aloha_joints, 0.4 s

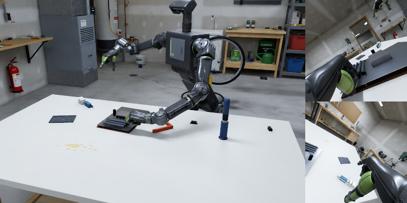R joints 44 61 -37 122 46 -61 37, 521 -239 1017, 33 9 -94, 91 24 34, 72, tips 15 -12 123, 15 106 123, 6 43 75, -10 40 66, -21 39 59. L joints 37 33 -40 49 139 -50 -97, 597 201 791, 33 -58 -75, -51 56 -65, 0, tips 21 -44 80, 18 -45 123, 6 -43 75, -10 -40 66, -23 -39 60. Torso joints 422. Base. Camera 1254 1468 1476, -51 -78 -36, -84 54 0
[0.641, 0.576, -0.704, 0.855, 2.422, -0.873, -1.697, 0.00, 0.021, -0.044, 0.080, 0.018, -0.045, 0.123, 0.006, -0.043, 0.075, -0.010, -0.040, 0.066, -0.023, -0.039, 0.060, 0.768, 1.070, -0.651, 2.123, 0.796, -1.065, 0.640, 0.75, 0.015, -0.012, 0.123, 0.015, 0.106, 0.123, 0.006, 0.043, 0.075, -0.010, 0.040, 0.066, -0.021, 0.039, 0.059, 0.422, 0.000, 0.000, 0.000]

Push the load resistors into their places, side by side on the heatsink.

[0.646, 0.566, -0.700, 0.830, 2.420, -0.885, -1.710, 0.00, 0.021, -0.045, 0.080, 0.017, -0.048, 0.125, 0.006, -0.043, 0.075, -0.010, -0.040, 0.066, -0.023, -0.039, 0.060, 0.767, 1.072, -0.650, 2.126, 0.796, -1.065, 0.642, 0.75, 0.015, -0.012, 0.123, 0.015, 0.106, 0.123, 0.006, 0.043, 0.074, -0.010, 0.040, 0.066, -0.021, 0.039, 0.059, 0.422, 0.000, 0.000, 0.000]
